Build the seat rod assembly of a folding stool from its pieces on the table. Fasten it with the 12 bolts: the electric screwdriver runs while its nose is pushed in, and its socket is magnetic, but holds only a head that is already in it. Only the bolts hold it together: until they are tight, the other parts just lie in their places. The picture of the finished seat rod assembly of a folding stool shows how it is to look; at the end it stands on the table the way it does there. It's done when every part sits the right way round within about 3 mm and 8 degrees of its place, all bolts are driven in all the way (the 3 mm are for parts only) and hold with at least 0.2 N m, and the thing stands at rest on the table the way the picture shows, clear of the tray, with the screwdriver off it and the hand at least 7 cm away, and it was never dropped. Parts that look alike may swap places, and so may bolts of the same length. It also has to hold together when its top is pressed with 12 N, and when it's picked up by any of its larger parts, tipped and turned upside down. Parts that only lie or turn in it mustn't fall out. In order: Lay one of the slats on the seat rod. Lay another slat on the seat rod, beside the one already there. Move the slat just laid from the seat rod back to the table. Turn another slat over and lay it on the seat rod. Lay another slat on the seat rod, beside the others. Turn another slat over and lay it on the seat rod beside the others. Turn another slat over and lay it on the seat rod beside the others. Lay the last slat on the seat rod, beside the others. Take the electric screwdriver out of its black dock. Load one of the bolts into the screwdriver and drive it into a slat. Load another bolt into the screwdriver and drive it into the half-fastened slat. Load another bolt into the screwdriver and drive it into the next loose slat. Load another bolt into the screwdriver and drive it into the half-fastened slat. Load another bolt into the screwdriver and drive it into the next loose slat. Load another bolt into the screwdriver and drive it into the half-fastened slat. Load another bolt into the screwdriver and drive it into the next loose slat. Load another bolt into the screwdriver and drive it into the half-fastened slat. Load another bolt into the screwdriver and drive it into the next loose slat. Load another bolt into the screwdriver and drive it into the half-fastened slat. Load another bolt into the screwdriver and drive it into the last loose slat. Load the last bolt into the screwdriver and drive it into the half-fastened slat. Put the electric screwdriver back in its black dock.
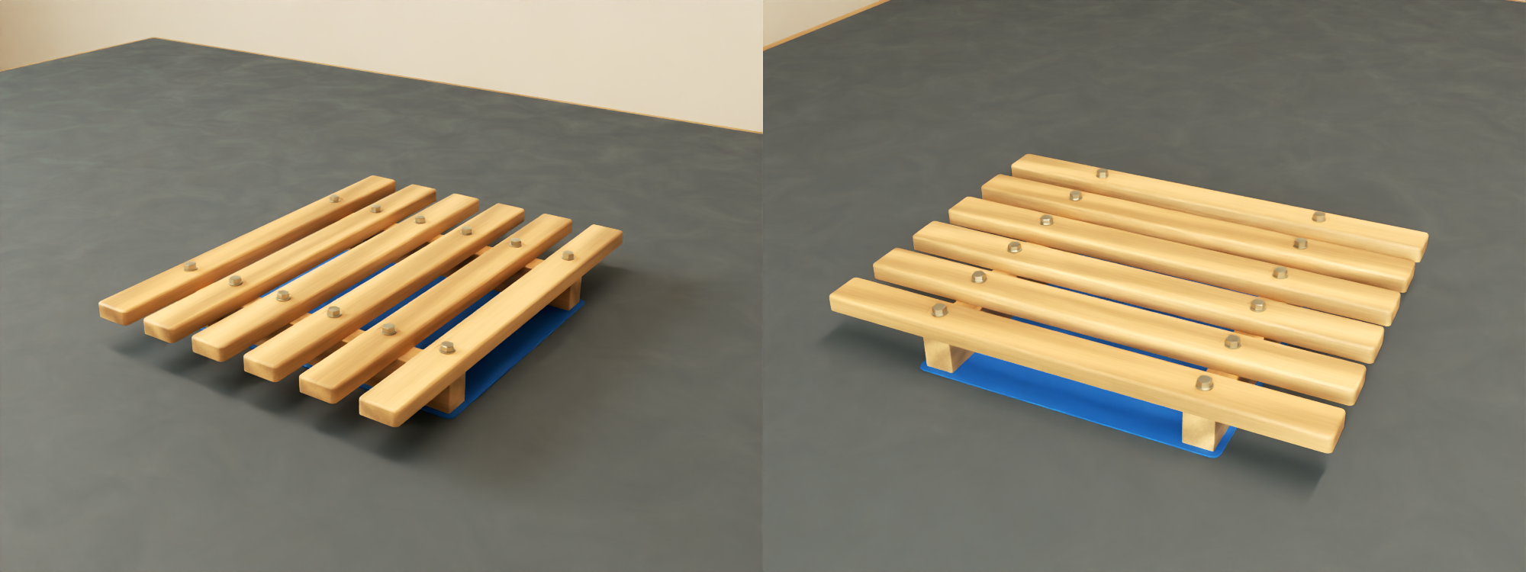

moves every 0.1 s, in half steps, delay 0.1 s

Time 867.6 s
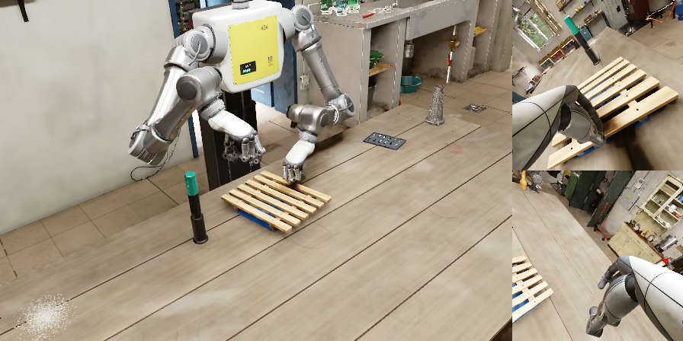C530 R483642511505600504589497454023t515524622i517578623m506547580r489543571e407649561 L520705583500600502567499574000t519453622i520445624m507452570r489454562e571679679

Lt500493497i501507496m500500501
Lt501492497
Lt501493497m500500501
Lt501493497
Lt501493497
Lt501493497
Lt501493497
Lt501493497
Lt501493497
Lt501493497
Lt501493497
Lt501493497i502508496
Lt501493497
Lt500493497
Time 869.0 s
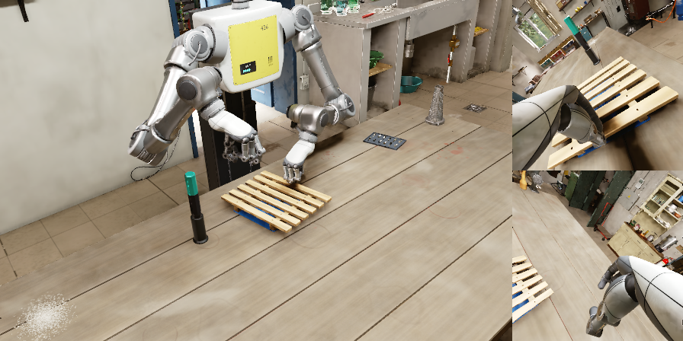C530 R483642511505600504589497454023t515524622i517578623m506547580r489543571e407649561 L520705583500600502567499574000t519453622i520445624m507452571r489455563e571679679

Lt500494498i500506497
Lm500500501r500501501
Lt500495498
Li501505497m500500502r500501502
